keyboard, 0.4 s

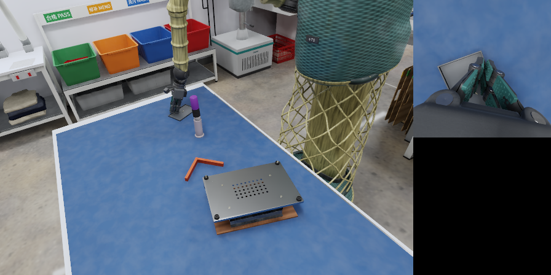R -260 804 1309, -32 94 -8, -26 0 97, 6. Base. Camera 831, -6 61 79, 100 9 0

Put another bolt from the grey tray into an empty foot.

> r46 x6
